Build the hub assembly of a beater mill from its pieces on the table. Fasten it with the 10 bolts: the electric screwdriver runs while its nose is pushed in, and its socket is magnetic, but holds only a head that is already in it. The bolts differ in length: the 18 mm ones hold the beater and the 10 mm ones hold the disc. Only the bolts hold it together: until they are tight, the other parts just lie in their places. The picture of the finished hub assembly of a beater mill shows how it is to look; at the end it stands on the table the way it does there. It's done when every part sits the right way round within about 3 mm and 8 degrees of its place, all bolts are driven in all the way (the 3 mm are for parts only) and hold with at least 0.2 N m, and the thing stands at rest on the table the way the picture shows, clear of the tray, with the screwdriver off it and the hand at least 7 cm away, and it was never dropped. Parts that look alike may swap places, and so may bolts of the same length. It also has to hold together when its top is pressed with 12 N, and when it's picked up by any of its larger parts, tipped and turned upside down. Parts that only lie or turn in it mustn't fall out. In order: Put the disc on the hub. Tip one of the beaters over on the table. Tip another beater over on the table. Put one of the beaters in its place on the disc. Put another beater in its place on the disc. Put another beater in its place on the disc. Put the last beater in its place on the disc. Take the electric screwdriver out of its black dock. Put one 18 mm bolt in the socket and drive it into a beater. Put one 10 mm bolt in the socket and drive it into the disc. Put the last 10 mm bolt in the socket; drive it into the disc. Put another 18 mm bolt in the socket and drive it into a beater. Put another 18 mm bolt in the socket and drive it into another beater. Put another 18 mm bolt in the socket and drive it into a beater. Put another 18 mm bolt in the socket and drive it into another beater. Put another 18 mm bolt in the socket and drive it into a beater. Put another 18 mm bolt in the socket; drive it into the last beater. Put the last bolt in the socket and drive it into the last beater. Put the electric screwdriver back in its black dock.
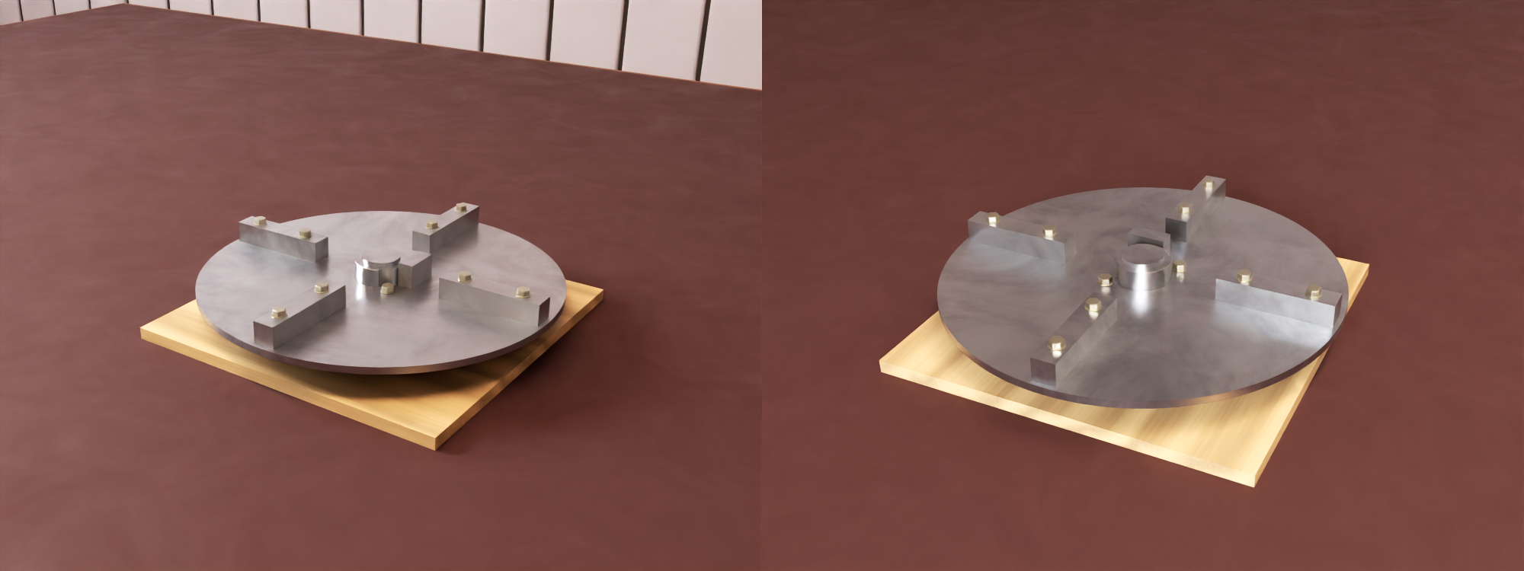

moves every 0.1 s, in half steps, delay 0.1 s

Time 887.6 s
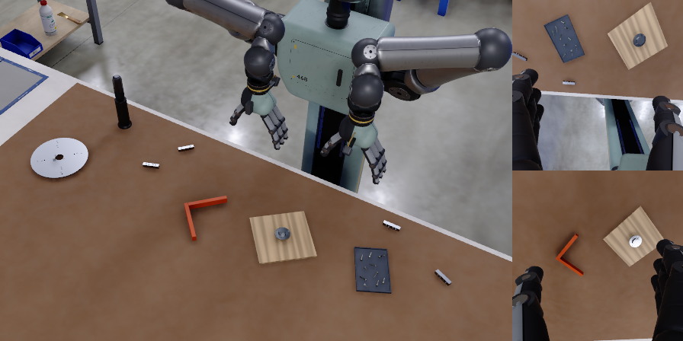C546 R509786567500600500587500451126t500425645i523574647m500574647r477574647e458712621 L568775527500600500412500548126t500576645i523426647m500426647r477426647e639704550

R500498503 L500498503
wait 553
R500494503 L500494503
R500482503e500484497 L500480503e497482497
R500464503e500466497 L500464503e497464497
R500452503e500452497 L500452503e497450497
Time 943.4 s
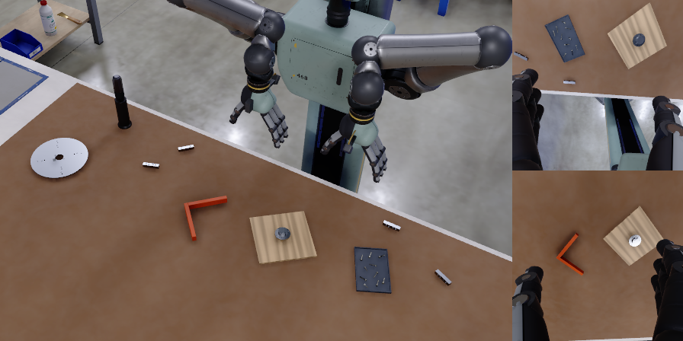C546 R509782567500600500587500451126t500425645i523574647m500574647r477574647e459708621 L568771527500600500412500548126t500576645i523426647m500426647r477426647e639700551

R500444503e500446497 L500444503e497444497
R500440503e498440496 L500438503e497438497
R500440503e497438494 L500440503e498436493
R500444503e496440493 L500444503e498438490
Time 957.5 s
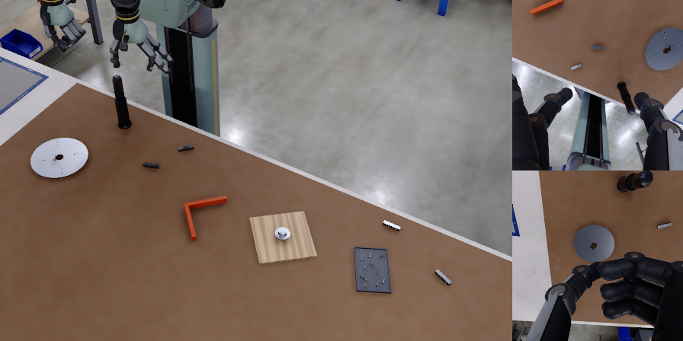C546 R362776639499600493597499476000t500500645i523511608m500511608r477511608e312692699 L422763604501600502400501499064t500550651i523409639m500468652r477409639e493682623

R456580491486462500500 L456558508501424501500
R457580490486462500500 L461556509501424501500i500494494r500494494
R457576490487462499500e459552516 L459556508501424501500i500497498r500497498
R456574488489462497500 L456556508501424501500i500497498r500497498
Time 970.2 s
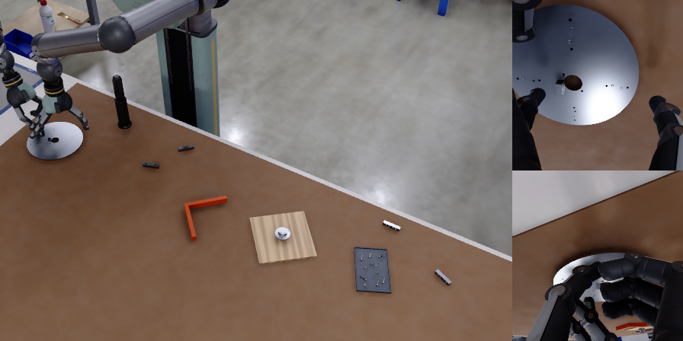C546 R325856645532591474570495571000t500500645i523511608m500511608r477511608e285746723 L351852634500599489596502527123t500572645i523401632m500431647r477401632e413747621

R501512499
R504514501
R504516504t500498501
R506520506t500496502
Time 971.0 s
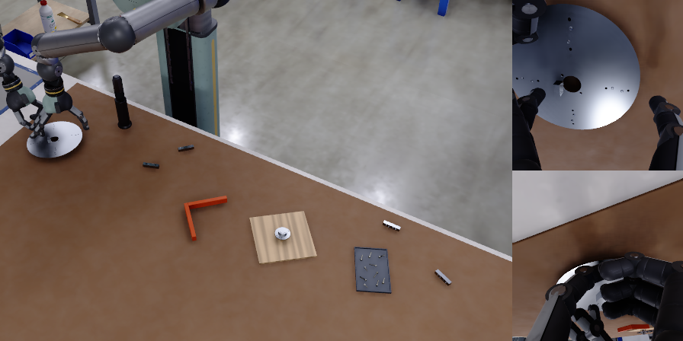C546 R324859644532591474570496571000t500505641i523511608m500511608r477511608e285748721 L351852634500599489596502527123t500572645i523401632m500431647r477401632e413748621

Rt500492506
Rt500491506
Rt500490507
hold
Rt500490507
R507518510t500489507
Rt500488508
Rt500487508
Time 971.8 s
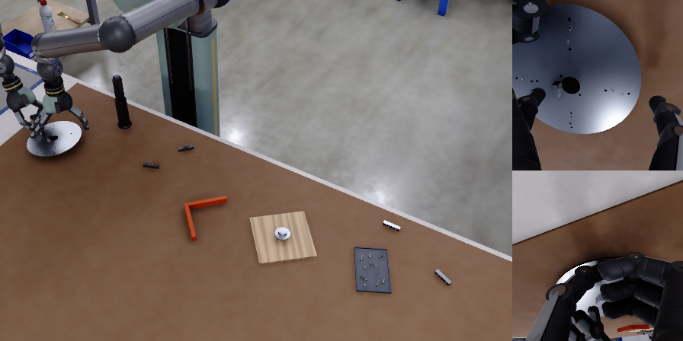C546 R324859644532591474570496571000t500504642i523511608m500511608r477511608e285748721 L351851634500599489596502527123t500572645i523401632m500431647r477401632e413748621

Rt500486508
Rt500485509
R506520508t500484509
Rt500483509
Rt500482509
Rt500481509
hold
Rt500480510
hold
Rt500479510
hold
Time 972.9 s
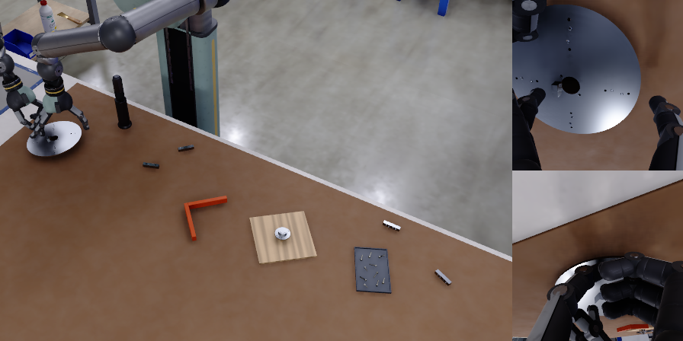C546 R324858644532591474570495571000t500503644i523511608m500511608r477511608e285748722 L351851634500599489596503527123t500572645i523401632m500431647r477401632e413748621

hold
Rt500479509
Rt500478509 L500502500
L500508500
L500512500
Rt500477509 L503516500
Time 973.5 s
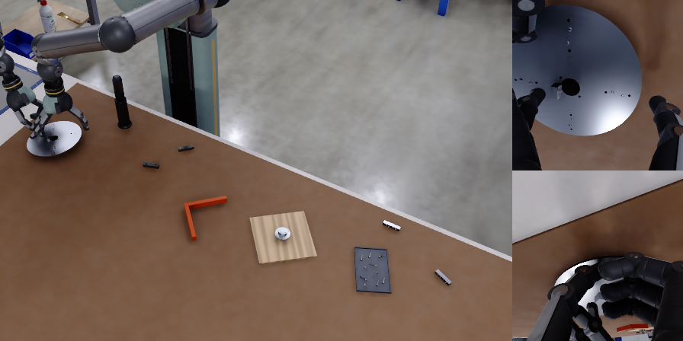C546 R324858644532591474570495571000t500503644i523511608m500511608r477511608e285748722 L351853635500599489596502527123t500572645i523401632m500431647r477401632e412748621

L503516500
L500514500
Rt500476508 L500510500
L500506500
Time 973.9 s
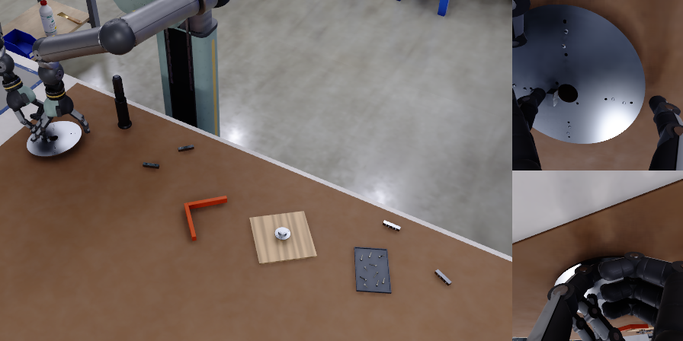C546 R324858644532591474570495571000t500503644i523511608m500511608r477511608e285748722 L351856635500599489596502527123t500572645i523401632m500431647r477401632e412750622

Rt500476508
hold
hold
Rt500477509
L501500499
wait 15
Rt500478510
hold
L500500497
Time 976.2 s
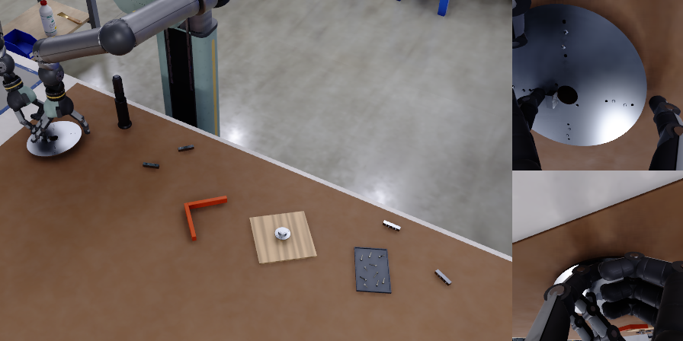C546 R325859644532591474570495571000t500501643i523511608m500511608r477511608e285748722 L351856635500599489596503527123t500572645i523401632m500431647r477401632e412751622

hold
L499500499
L499500499t500498501i500497497r500497497
Lt500494501m500504500
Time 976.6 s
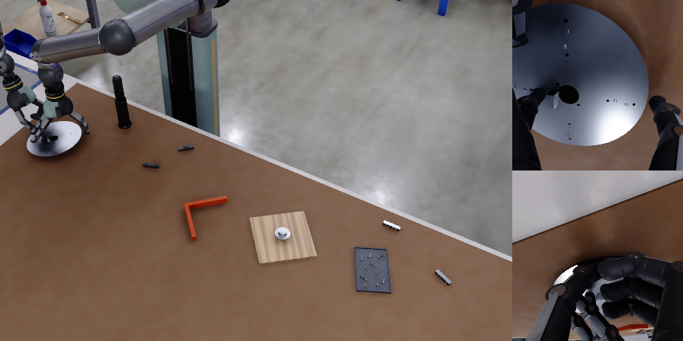C546 R325858644532591474570495571000t500501644i523511608m500511608r477511608e285748722 L350857634500599489596503527123t500571645i523401632m500431647r477401632e412751622

Rt500477509 Lt500491500m500507500
Lt500489500m500510500
Lt500491500i500496496m500511500r500496496
Lt500497501m500502501
Lt500494503i500498498m500516503r500498498
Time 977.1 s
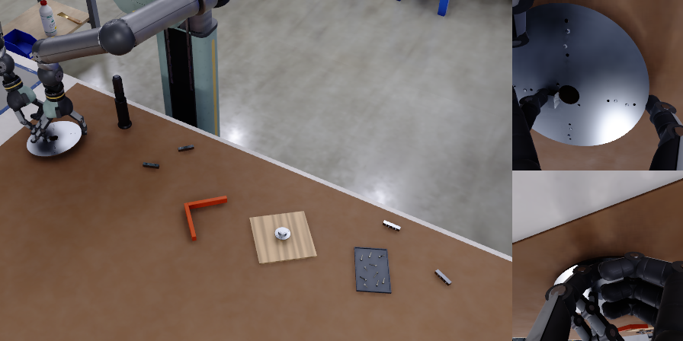C546 R325858644532591474570495571000t500501644i523511608m500511608r477511608e285748722 L350857634500599489596503527109t500563645i523402633m500437646r477402633e412751622

Lt500484503i500501501m500530502r500501501
Lt500479503i500504503m500538500r500504503
Rt500476509 Lt500478502i500505504m500536500r500505504
Lt500476501i500505504m500538498r500505504
Li500506504r500506504
R503524503 Li500504503r500504503
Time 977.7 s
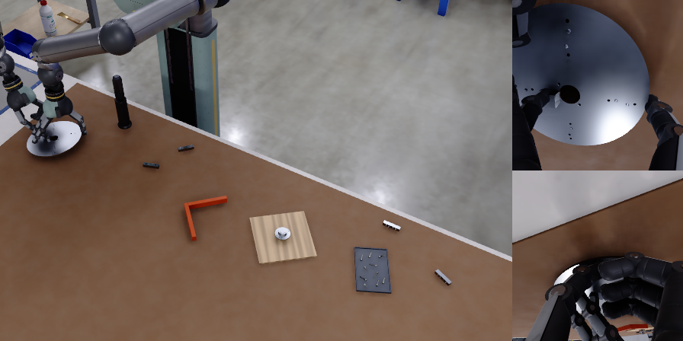C546 R325858644532591474570495571000t500501644i523511608m500511608r477511608e285748722 L350856634500599489596503527106t500563646i523407638m500439647r477408638e412751622

hold
Li500503502r500503502
Li500501501r500501501
hold
R503520503
R503518503
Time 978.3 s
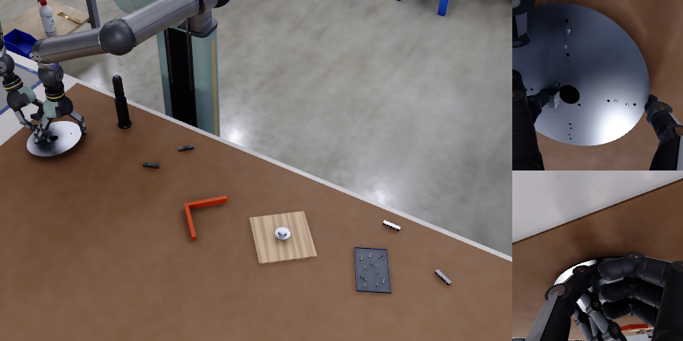C546 R325859644532591474570495571000t500501644i523511608m500511608r477511608e285748722 L350856634500599489596503527106t500562646i523412641m500439647r477412641e412751622

R503512503
R501508501
R500504500
R499500499
R501498499
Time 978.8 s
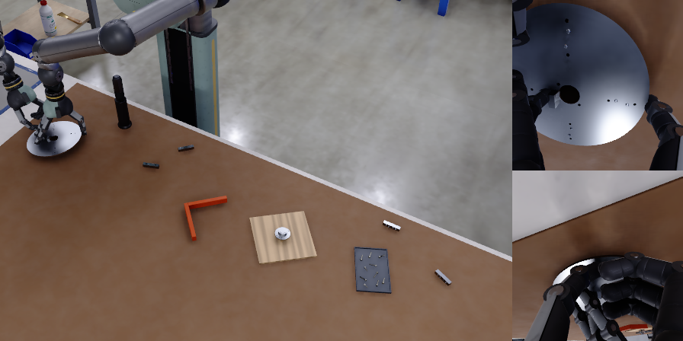C546 R325858645532591475570495571000t500495647i523511608m500511608r477511608e285748722 L350857634500599489596503527106t500563646i523413641m500439647r477413641e412751622

R501496499t500483505
R500494503 Lm500538499
R497490506
R495488509t500500501 Lt500477502
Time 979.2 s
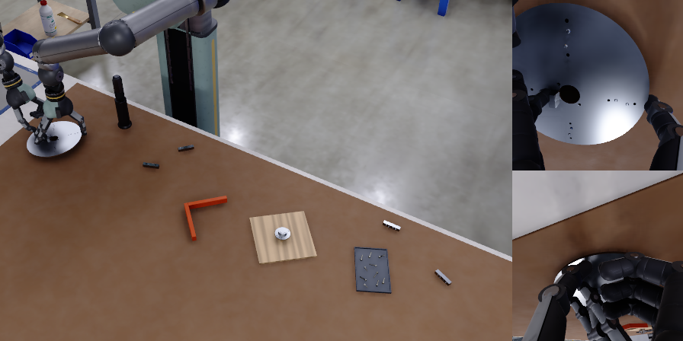C546 R324856645532591474570495571012t500481652i523511608m500511608r477511608e285747724 L350857634500599489596503526106t500563646i523413641m500440647r477413641e412751622

R490486510t500511497 L503496500
R489484512t500517494 L503492500
R490484513t500518493e499488513 L503488500
R489482514t500513495 L501486501
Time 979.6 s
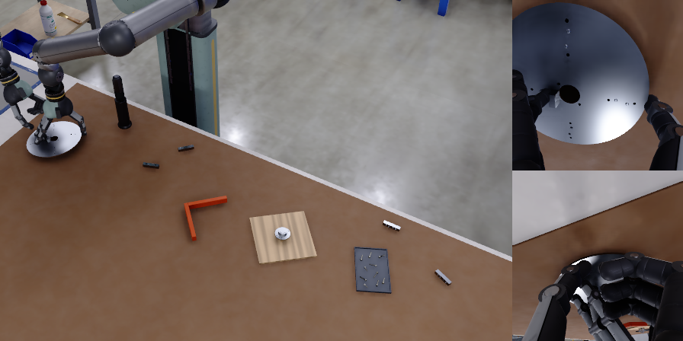C546 R322853647532591474570495571004t500489649i523511608m500511608r477511608e284745727 L350856634500599489596503526106t500563646i523413641m500440647r477413641e412751621

R490482513t500508497 L501486501
R493486510 L501486501
R496492504 L504484501
R499496501 L504488501
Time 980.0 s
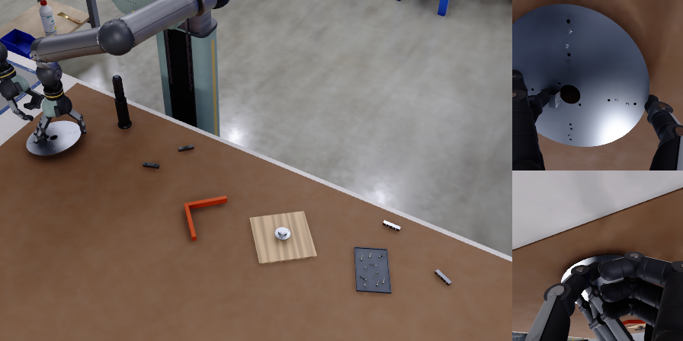C546 R320851649532591474570495571000t500499646i523511608m500511608r477511608e284744730 L350855634501599489596502527106t500563646i523413641m500440647r477413641e412750622

hold
hold
hold
L501494501499500504500
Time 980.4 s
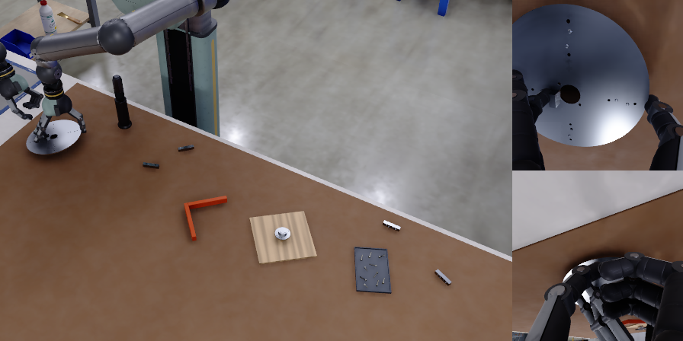C546 R319850649532591474570495571000t500499645i523511608m500511608r477511608e284744730 L350854634501599490596502527106t500563646i523413641m500440647r477413641e412749621

hold
hold
hold
hold
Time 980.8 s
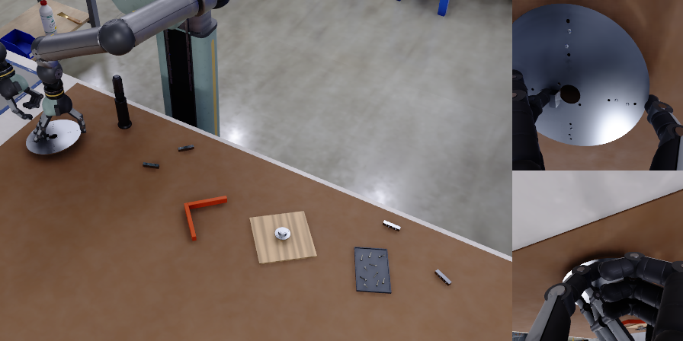C546 R319850649532591474570495571000t500499645i523511608m500511608r477511608e284744730 L350854634500599489596503527106t500563646i523413641m500440647r477413641e413749621

hold
hold
hold
hold
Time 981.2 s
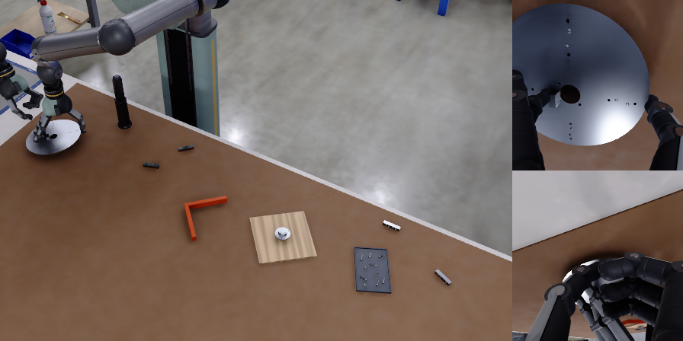C546 R319850649532591474570495571000t500499645i523511608m500511608r477511608e284744730 L350854634500599489596503527106t500563646i523413641m500440647r477413641e413749621

hold
hold
hold
hold
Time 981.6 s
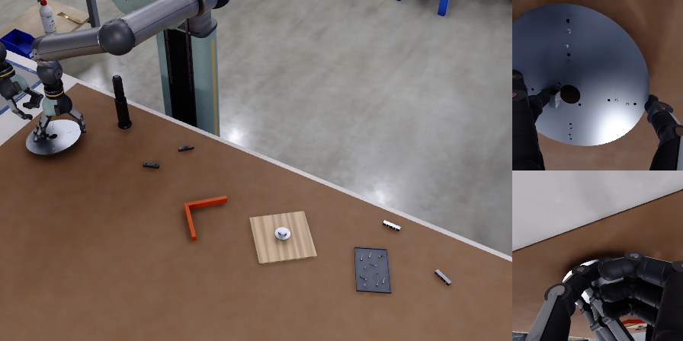C546 R319850649532591474570495571000t500499645i523511608m500511608r477511608e284744730 L350854634500599489596503527106t500563646i523413641m500440647r477413641e413749621

hold
hold
hold
hold
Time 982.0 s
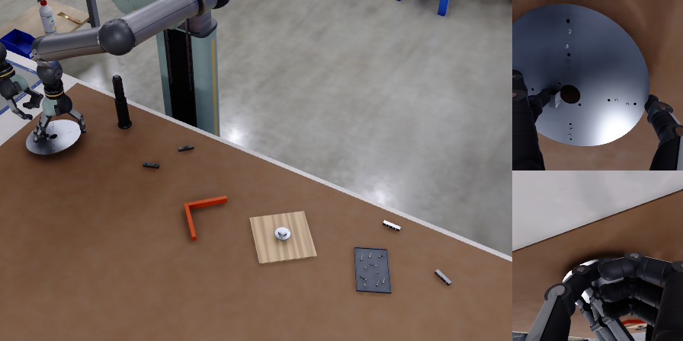C546 R319850649532591474570495571000t500499645i523511608m500511608r477511608e284744730 L350854634500599489596503527106t500563646i523413641m500440647r477413641e413749621

hold
hold
hold
hold
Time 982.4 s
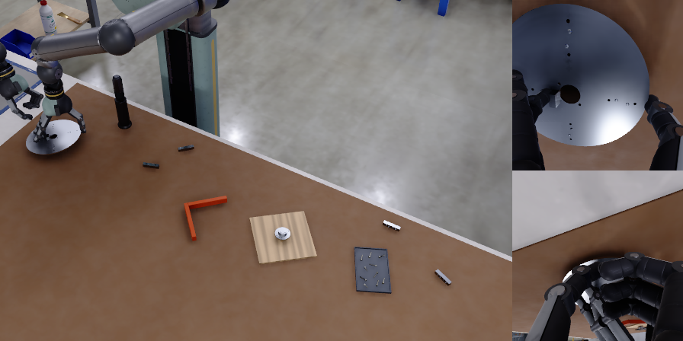C546 R319850649532591474570495571000t500499645i523511608m500511608r477511608e284744730 L350854634500599489596503527106t500563646i523413641m500440647r477413641e413749621

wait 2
R503492503
R502488504 L503490500501500501500
R500480506501500501500 L501484501
R496474507504500504500 L501480501503500503500
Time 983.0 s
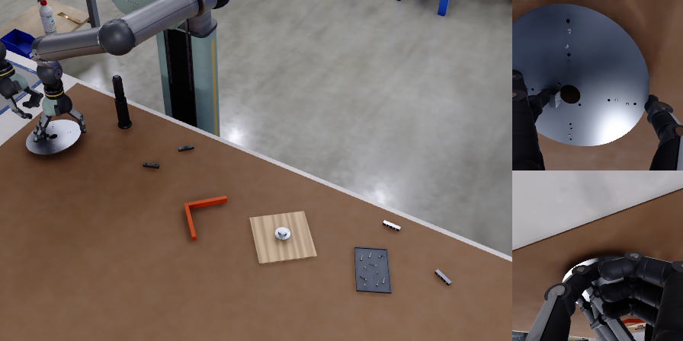C546 R319849650532591475570495571000t500499645i523511608m500511608r477511608e284743732 L350853634500599490596503527106t500563646i523413641m500440647r477413641e413749621

R486468512506500508500 L503478503506500503500
R476464516510500512500 L503476500506498503500
R467456523515500519500 L503472497507498504500
R462452528519500524500 L503470497509500503500
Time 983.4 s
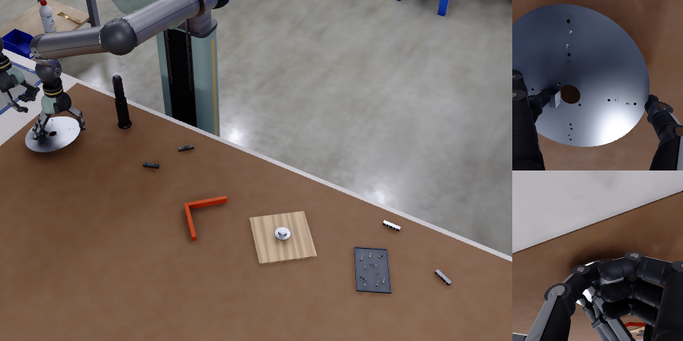C546 R314842652525595480571496571000t500499645i523511608m500511608r477511608e284738733 L350850634499600494596503527106t500563646i523413641m500440647r477413641e415747618

R458454532522502524500 L503472500509500503500
R457462531522502524500 L501474501506498503500
R460470528519500521500e506468473 L503478500504498501500
R469478521515500517500 L503480503504500501500
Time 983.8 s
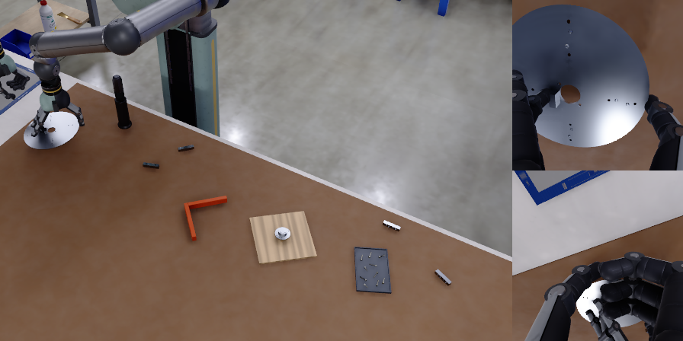C546 R304834659508599493572499570000t500499645i523511608m500511608r477511608e285732730 L350845634498600499596502528106t500563646i523413641m500440647r477413641e417746616

R479482516510500512500 L504484501503500503500
R490488513506500508500 L504488501
hold
R501498501501500501500 L501492501
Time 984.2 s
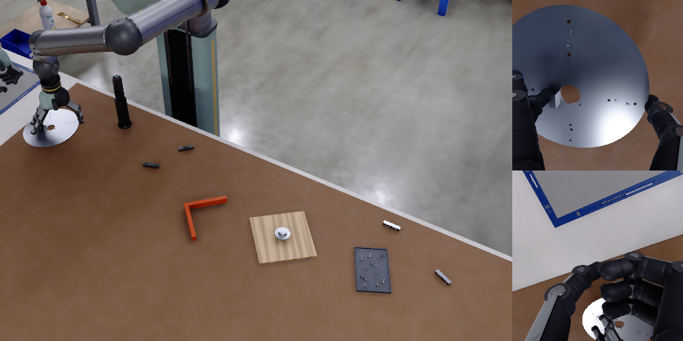C546 R300831662501600499572500570000t500499645i523511608m500511608r477511608e285729728 L350844634498600501596502528106t500563646i523413641m500440647r477413641e418745615

R503498500
hold
hold
hold
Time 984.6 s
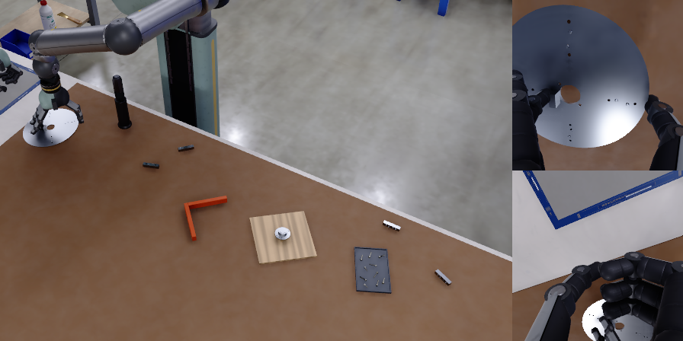C546 R300831662501600500572500570000t500499645i523511608m500511608r477511608e285729728 L350843634498600501596502528106t500563646i523413641m500440647r477413641e418745616

B500502500
L503494500 B500507500
B500514500
B500520499
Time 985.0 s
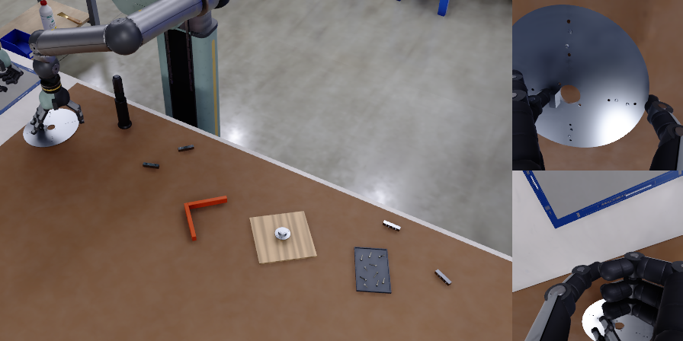C546 R300831661501600500572500570000t500499645i523511608m500511608r477511608e287729727 L351843633498600501596502528106t500563646i523413641m500440647r477413641e419745615

B500527499
B500533499
B500538499
B501544499
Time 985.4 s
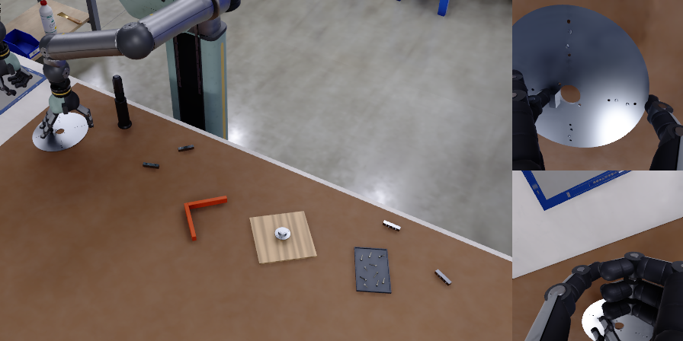C546 R312831655501600500572500569000t500499645i523511608m500511608r477511608e300729720 L363843627498600501596502528106t500563646i523413641m500440647r477413641e433745608

B501549499
B500553499
B500557499
B500562499
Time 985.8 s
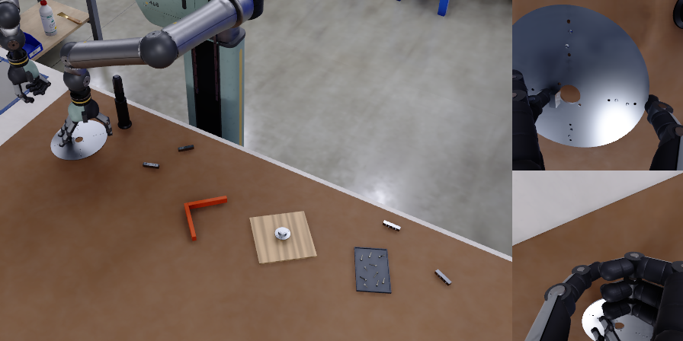C546 R328831647501600500572500569000t500499645i523511608m500511608r477511608e314729713 L379844618498600501596502528106t500563646i523413641m500440647r477413641e447745600

B500565499
B500568498
B501570498
B501572499
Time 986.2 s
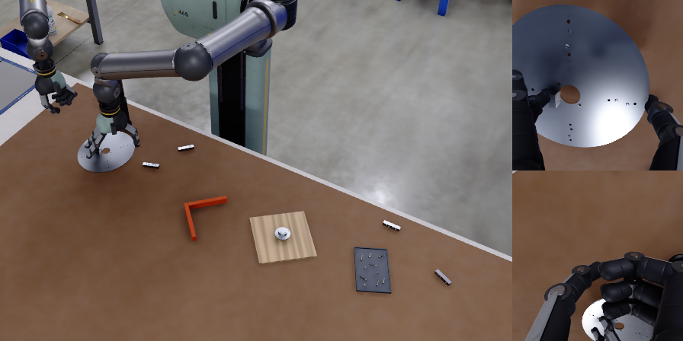C546 R353831634501600500572500569000t500499645i523511608m500511608r477511608e339729700 L403843606498600501596502527106t500563646i523413641m500440647r477413641e471745587

B501574499
B500574498
B500573498
B500572498
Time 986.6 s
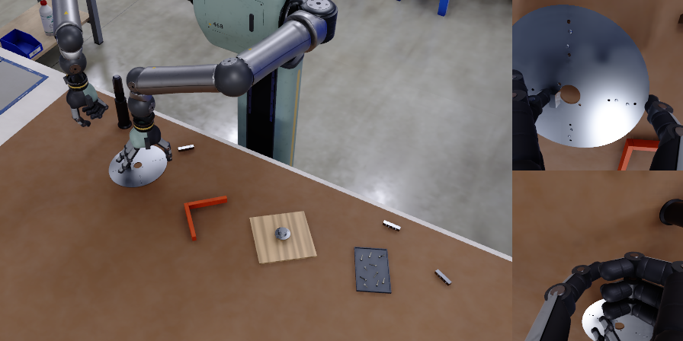C546 R380831619501600500573500568000t500499645i523511608m500511608r477511608e367729686 L430844591498600501596502527106t500563646i523413641m500440647r477413641e498745572

B501571499
B501569499
B501568498
B500565498
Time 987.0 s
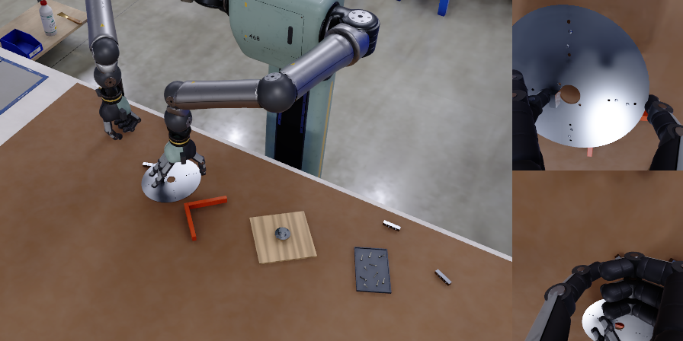C546 R407831605501600500573500568000t500499645i523511608m500511608r477511608e394729671 L457843576498600501596502527106t500563646i523413641m500440647r477413641e524745557

B500562499
B500557499
B501554499
B500547499
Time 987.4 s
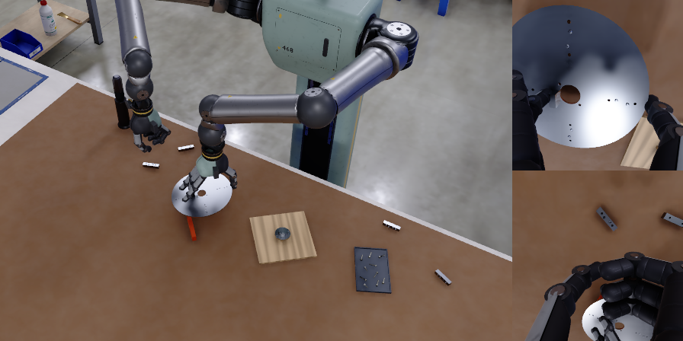C546 R430831592500600500573500568000t500499645i523511608m500511608r477511608e417729659 L480843563498600501597502526106t500563646i523413641m500440647r477413641e547745543

B500543499
B500538499
B501531499
B500526499
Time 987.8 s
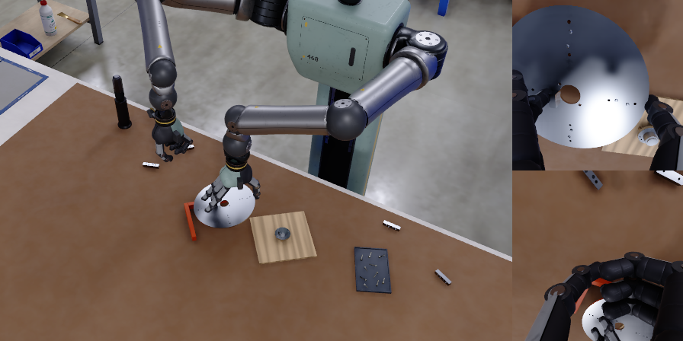C546 R447831583500600500574500568000t500499645i523511608m500511608r477511608e434729650 L496843554498600501597502526106t500563646i523413641m500440647r477413641e563745534

B500520500
B500513500
B500506500
hold
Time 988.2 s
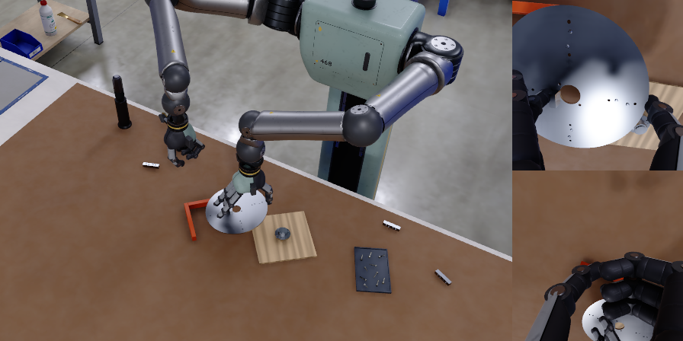C546 R455831579500600500574500568000t500499645i523511608m500511608r477511608e442729646 L504843549498600501597502526106t500563646i523413641m500440647r477413641e571745530

hold
hold
hold
R506496500
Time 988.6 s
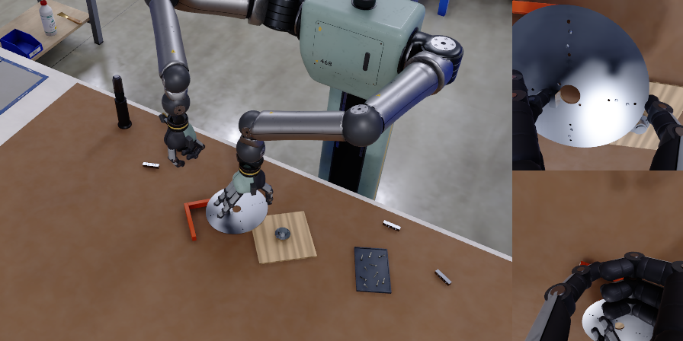C546 R454831579501600500574500567000t500499645i523511608m500511608r477511608e442729645 L504843550498600501597502526106t500563646i523413641m500440647r477413641e572745530

hold
hold
hold
hold
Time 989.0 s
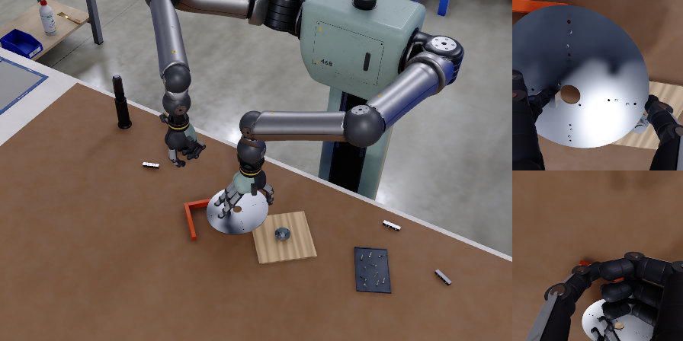C546 R455831579501600500574500568000t500499645i523511608m500511608r477511608e442729645 L504843549498600501597502526106t500563646i523413641m500440647r477413641e572745529

hold
hold
hold
hold
hold
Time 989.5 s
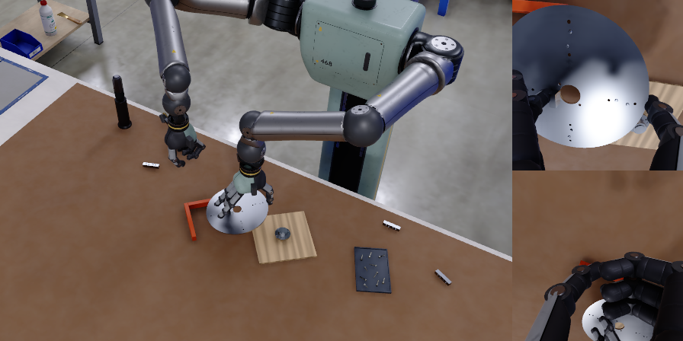C546 R455831579501600500574500568000t500499645i523511608m500511608r477511608e442729645 L504843549498600501597502526106t500563646i523413641m500440647r477413641e572745529

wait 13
Lm500538499
hold
hold
hold
hold
hold
hold
hold
hold
hold
hold
hold
hold
L506494500499502501500
L507494498500506503500
L510492496500510503500
L513492493500514500500
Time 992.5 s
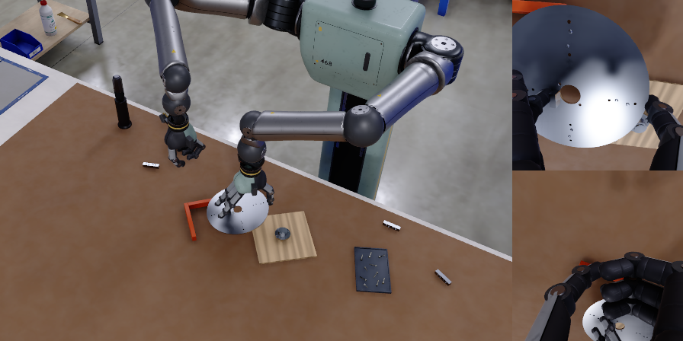C546 R455831579501600500574500568000t500499645i523511608m500511608r477511608e442729645 L505843549497600501597502523106t500564645i523413641m500440647r477413641e573745529

L518494490500520500500
L521496487500526503500
L524496481500530503500
L524494481501534501500
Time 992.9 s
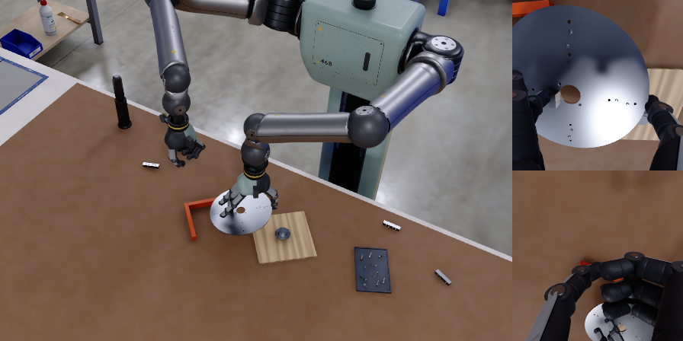C546 R455831579501600500574500568000t500499645i523511608m500511608r477511608e442729645 L508844547498600502600502509106t500564645i523413641m500440647r477413641e575744527

L524494478501536501500
L524494478500536500500
L524492478500538500500
L522492480501538501500e513480493
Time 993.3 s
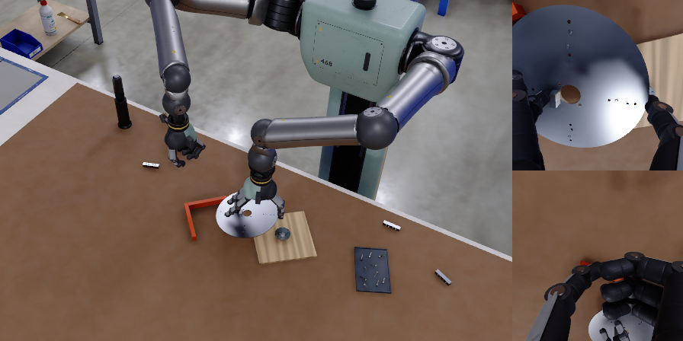C546 R455831579501600500574500568000t500499645i523511608m500511608r477511608e442729645 L513844542499600503598501479106t500564645i523413641m500440647r477413641e580741523

L522494480500536503500
L522494480500536503500
L522494480501538501500
L519494480501538501500
